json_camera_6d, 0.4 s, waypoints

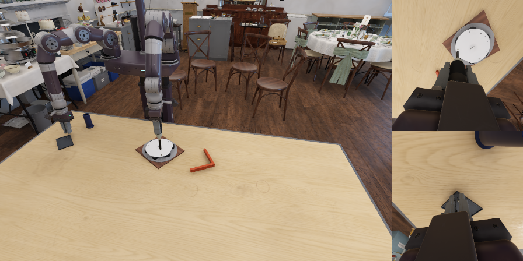R -776 3 1226, -2 88 48, 100 5 -5, 11. L -185 -9 983, -2 81 59, -1 -59 81, 37. Base. Camera 782, 2 -80 -59
{"right": {"position": [-0.776, 0.003, 1.226], "rotation": [0.071, -0.477, 0.876, 0.997, 0.051, -0.053], "gripper": 0.011}, "left": {"position": [-0.185, -0.009, 0.983], "rotation": [-1.000, -0.007, -0.022, -0.014, -0.588, 0.808], "gripper": 0.037}, "base": [0.000, 0.000, 0.000]}

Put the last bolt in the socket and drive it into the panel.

{"right": {"position": [-0.777, 0.005, 1.227], "rotation": [0.073, -0.480, 0.874, 0.997, 0.055, -0.053], "gripper": 0.011}, "left": {"position": [-0.185, -0.010, 0.983], "rotation": [-1.000, -0.008, -0.023, -0.014, -0.589, 0.808], "gripper": 0.028}, "base": [0.000, 0.000, 0.000]}
